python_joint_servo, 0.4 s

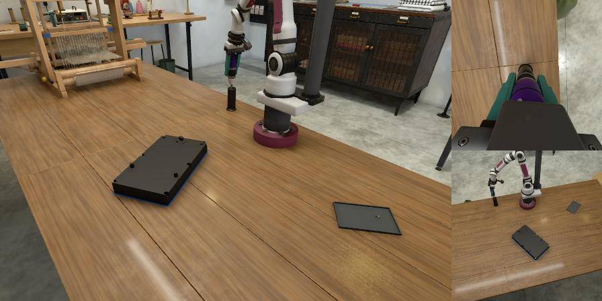R joints 101 6 129 -10 38 -9, -61 -328 173, -4 -21 -98, -98 19 0, 34. Camera 803 615 538, -57 -64 -52, -75 66 1
arm.servo_j([1.755, 0.099, 2.249, -0.171, 0.664, -0.165])
arm.gripper.move(0.034)

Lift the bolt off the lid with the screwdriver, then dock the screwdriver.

arm.servo_j([1.751, 0.119, 2.266, -0.160, 0.621, -0.152])
arm.gripper.move(0.000)
